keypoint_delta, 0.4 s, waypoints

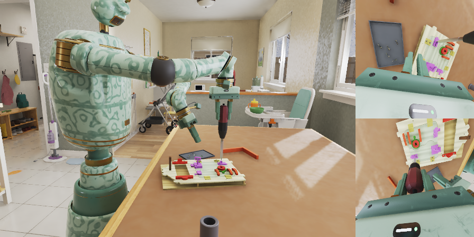R 185 182 923, 0 100 -1, -99 0 -12, 34. L 90 306 1010, 46 87 -14, 23 -27 -94, 12. Base. Camera 410, 0 20 98, 100 0 0

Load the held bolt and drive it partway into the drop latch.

R500501500490501499509501501 L561501517411537536396522523
